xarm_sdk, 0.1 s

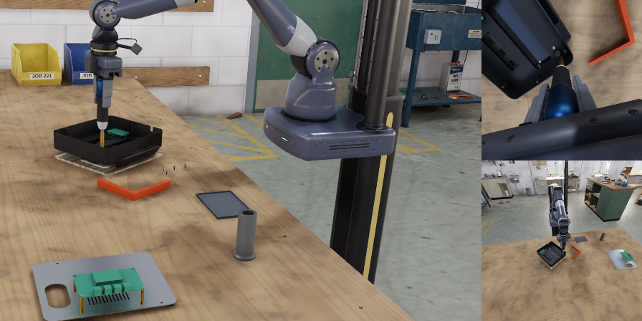R 660 -20 200, 2 0 -100, -27 96 -1, 35. Base. Camera 1029 1664 664, -39 -86 -33, -92 39 8
arm.set_servo_cartesian([659.5, -19.7, 199.8, -179.7, 1.1, -164.3])
arm.set_gripper_position(267)
base.move(0.0, 0.0, 0.0)

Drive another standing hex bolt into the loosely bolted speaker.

arm.set_servo_cartesian([659.5, -19.1, 195.0, -179.9, 1.0, -164.3])
arm.set_gripper_position(0)
